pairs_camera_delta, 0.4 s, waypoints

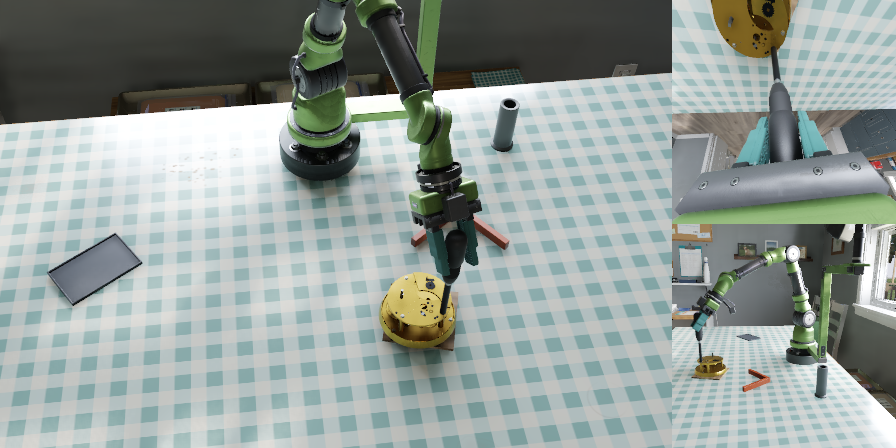R 187 58 1258, 23 93 28, 92 -30 25, 39. Camera 1974, 0 -65 -76

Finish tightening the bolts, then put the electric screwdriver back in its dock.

position x=+1 y=+4 z=+5 rotation rx=+0.0 ry=-0.1 rz=+0.0 grip=-10
